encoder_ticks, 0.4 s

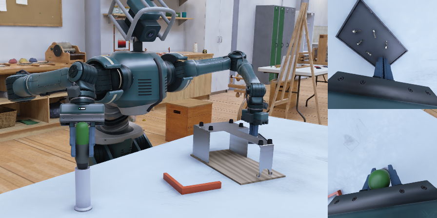R joints 98 95 -85 101 -108 83 -135, 412 -594 156, 36 -31 -88, -64 -77 1, 32. L joints 111 59 -125 109 -85 71 -58, 426 296 15, 0 0 -100, 97 -25 0, 2. Torso joints 255. Base. Camera 1180 -1194 465, -63 75 -20, 76 65 2
3163,3126,1084,3192,814,2996,508,32,3306,2722,631,3292,1077,2855,1384,2,255,0,0,2048

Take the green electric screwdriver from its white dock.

3181,3109,1119,3175,823,3044,492,0,3325,2732,655,3289,1117,2878,1364,0,255,0,0,2048
